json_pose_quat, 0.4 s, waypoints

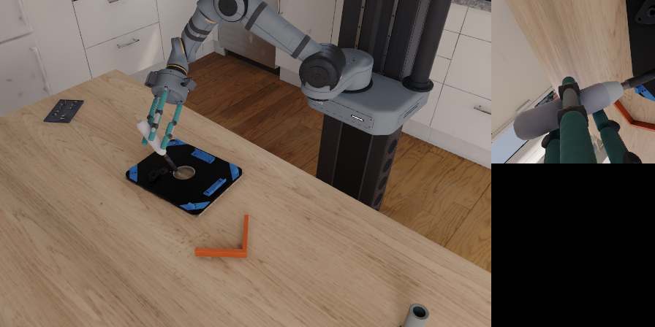R 597 -258 945, 77 41 -49, -34 -38 -86, 45. Base. Camera 1122 573 1651, -56 -52 -64, -68 73 0
{"arm": {"position": [0.597, -0.258, 0.945], "rotation": [0.408, -0.775, 0.379, -0.297], "gripper": 0.045}, "base": [0.000, 0.000, 0.000]}

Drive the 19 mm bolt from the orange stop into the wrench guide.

{"arm": {"position": [0.574, -0.305, 0.963], "rotation": [0.389, -0.757, 0.281, -0.444], "gripper": 0.030}}
